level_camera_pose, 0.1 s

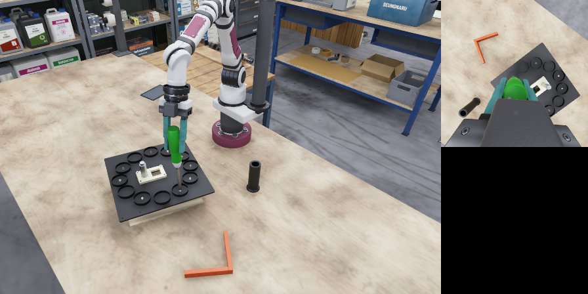R -126 544 706, -8 96 -26, -95 1 31, 34. Camera 810, 0 61 79, 100 -1 0
R468636427492596474405501531034

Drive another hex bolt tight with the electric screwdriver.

R468635427492596474405501531024
